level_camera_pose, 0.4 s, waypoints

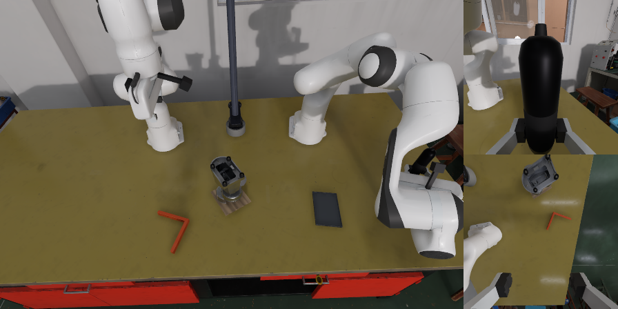R -221 402 543, 0 100 -1, 2 -1 -100, 70. L 566 653 500, 29 0 96, 96 0 -29, 32. Camera 884, -3 74 67, 100 4 0
R445601386500600499502499400070 L642663375529500596596500471032

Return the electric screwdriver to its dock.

L642676375529500596596500471000
